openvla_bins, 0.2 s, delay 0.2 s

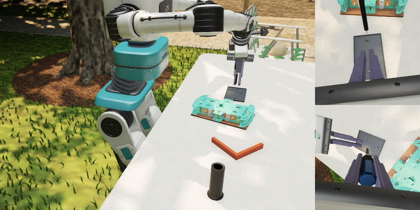R 353 -167 1313, 16 52 84, -10 86 -51, 28. L 390 -110 1475, -16 97 -17, -96 -12 25, 9. Base. Camera 658, -1 -88 -47

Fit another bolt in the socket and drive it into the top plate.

118 127 113 96 104 115 35 124 128 103 126 142 137 19 128 128 128
